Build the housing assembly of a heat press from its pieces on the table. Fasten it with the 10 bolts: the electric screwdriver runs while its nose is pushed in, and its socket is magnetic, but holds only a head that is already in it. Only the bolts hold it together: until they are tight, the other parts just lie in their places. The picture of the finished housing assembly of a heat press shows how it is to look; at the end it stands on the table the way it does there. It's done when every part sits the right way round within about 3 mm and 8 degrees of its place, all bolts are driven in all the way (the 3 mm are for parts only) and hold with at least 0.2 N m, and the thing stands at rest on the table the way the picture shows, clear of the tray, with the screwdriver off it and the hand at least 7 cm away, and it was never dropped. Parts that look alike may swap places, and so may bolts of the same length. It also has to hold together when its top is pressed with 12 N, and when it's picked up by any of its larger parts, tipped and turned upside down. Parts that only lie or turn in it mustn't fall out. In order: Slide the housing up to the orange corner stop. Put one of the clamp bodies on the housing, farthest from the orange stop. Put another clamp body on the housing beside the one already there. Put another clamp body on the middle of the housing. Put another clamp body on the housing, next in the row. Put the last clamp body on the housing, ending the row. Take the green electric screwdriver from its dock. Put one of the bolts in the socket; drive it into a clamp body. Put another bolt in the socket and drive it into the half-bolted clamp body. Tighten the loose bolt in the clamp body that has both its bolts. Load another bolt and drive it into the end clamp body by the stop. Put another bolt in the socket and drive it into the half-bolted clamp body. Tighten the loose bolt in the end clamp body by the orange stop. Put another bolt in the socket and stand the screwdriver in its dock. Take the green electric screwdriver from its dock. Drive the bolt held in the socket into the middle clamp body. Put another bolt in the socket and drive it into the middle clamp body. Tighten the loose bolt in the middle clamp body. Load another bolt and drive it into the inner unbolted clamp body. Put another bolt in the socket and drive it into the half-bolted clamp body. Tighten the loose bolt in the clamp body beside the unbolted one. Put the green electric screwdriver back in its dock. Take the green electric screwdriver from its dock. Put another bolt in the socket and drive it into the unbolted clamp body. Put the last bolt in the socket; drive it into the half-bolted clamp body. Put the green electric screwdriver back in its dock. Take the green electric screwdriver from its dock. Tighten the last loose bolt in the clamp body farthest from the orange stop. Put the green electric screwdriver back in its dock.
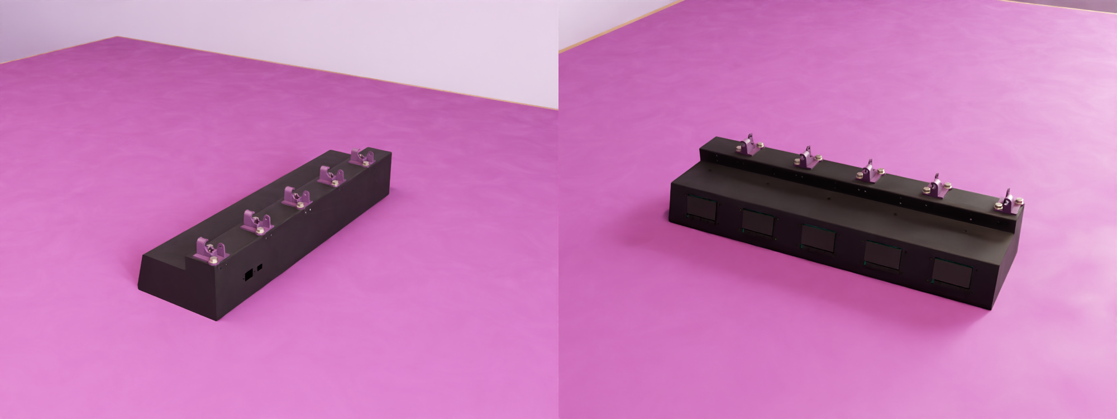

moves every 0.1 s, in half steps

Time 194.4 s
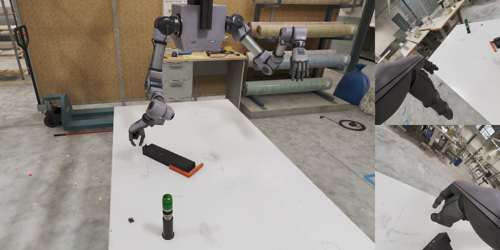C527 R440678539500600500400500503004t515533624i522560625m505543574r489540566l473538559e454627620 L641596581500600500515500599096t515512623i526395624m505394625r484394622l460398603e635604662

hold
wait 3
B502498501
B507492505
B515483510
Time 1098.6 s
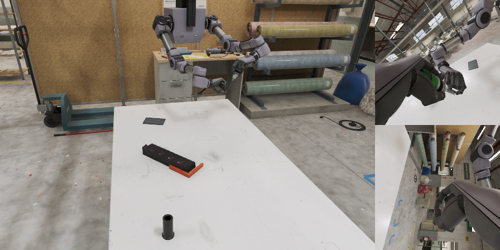C527 R570648656584551482534476591000t515540608i521551610m505544567r488541559l473539553e486613711 L583617662464592487585538535028t514475624i522432625m505432625r488457556l472460551e584588743

Li500518494m499518492
Li500518494m499518492
Li500518494m499518492
Li500518494m499518492
Li500518494m499518492
Li500518494m499518492
Li500518494m499518492
Li500518494m499518492
Li500518494m499518492
Li500518494m499518492
Li500518494m499518492
Li500518494m499518492
Li500518494m499518492
R501496499 Li500518494m499518492
R503490497 Li500518494m499518492
R503488497 Li500518494m499518492
R503488497 Li500518494m499518492
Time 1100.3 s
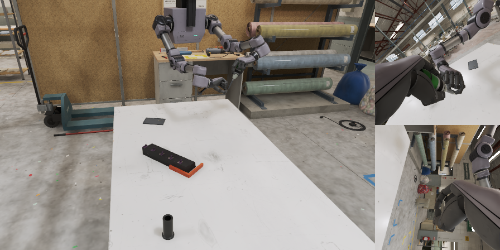C527 R570646656584551482534476591000t515540608i521551610m505544567r488541559l473539553e486613711 L583617662464592487585538535028t514475624i522432625m505432625r488457556l472460551e584588743

R503490497 Li500518494m499518492
R503490497 Li500518494m499518492
R501492499 Li500518494m499518492
R501496501 Li500518494m499518492
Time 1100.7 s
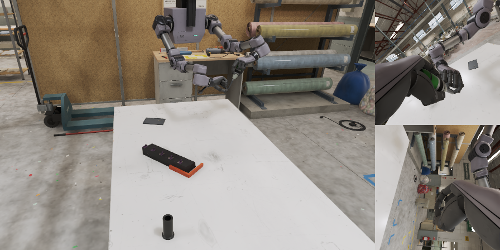C527 R571644655584551482534477591000t515540608i521551610m505544567r488541559l473539553e487613711 L583617662464592487585538535028t514475624i522432625m505432625r488457556l472460551e584588743

R503498503 Li500518494m499518492
Li500518494m499518492
R503498500 Li500518494m499518492
R503498500 Li500518494m499518492
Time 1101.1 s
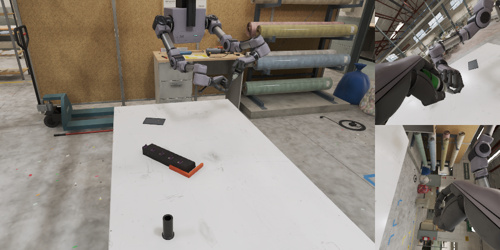C527 R571644656584551482534476591000t515540608i521551610m505544567r488541559l473539553e487613711 L583617662464592487585538535028t514475624i522432625m505432625r488457556l472460551e584588743

R501496501 Li500518494m499518492
R501496501 Li500518494m499518492
R501498501 Lt504469489i500518494m499518492
R503498500 Li500518494m499518492
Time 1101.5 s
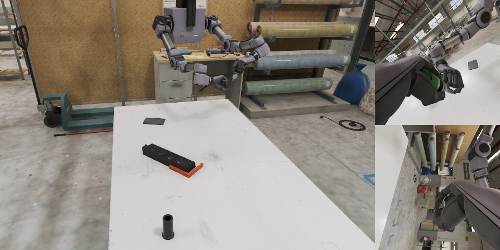C527 R571643656584551482534476591000t515540608i521551610m505544567r488541559l473539553e487613711 L583617662464592487585538535028t514475624i522432625m505432625r488457556l472460551e584588743

R500498500 Li500518494m499518492
R500500500 Lt504468489i500518494m499518492
R500500500 Li499518494m499518492
Lt503468489i499518494m499518492
Li499518494m499518492
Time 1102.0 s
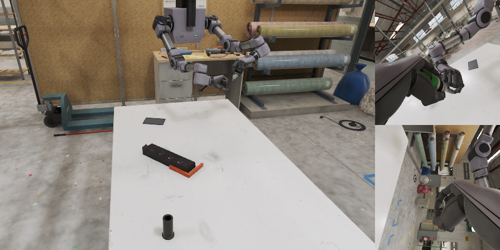C527 R572643656584551482534476591000t515540608i521551610m505544567r488541559l473539553e487613712 L583617662464592487585538535028t515475624i522432625m505432625r488457556l472460551e584588743

Li499518494m499518492
Li500518494m499518492
Li500518494m499518492
Li500518494m499518492
Li500518494m499518492
R503500500 Li500518494m499518492
R504498501 Li500518494m499518492
Li500518494m499518492
